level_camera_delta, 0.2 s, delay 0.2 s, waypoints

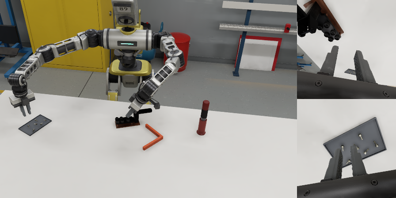R -630 974 1194, 0 100 0, 74 0 68, 17. L -72 907 1127, -46 87 20, -40 0 -92, 32. Base. Camera 1055, 1 59 81, 100 -2 0

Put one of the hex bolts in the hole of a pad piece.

R499527488500507500500 L500501500500501500500 B500500500
